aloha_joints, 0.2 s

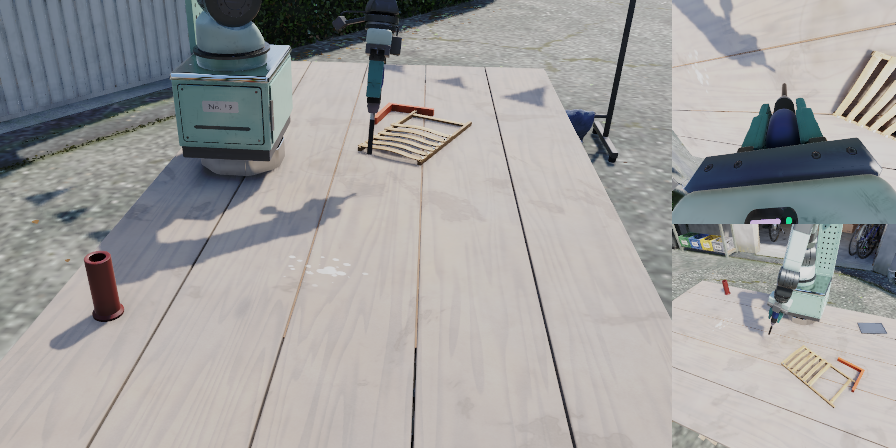R joints -30 26 -26 137 -15 26 18, 307 -59 195, -6 -31 -95, -3 95 -30, 34. Camera 402 -1425 634, -11 87 -48, 99 13 0
[-0.522, 0.451, -0.458, 2.391, -0.255, 0.447, 0.306, 0.36]

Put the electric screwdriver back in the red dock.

[-0.392, 0.409, -0.510, 2.438, -0.246, 0.444, 0.259, 0.00]
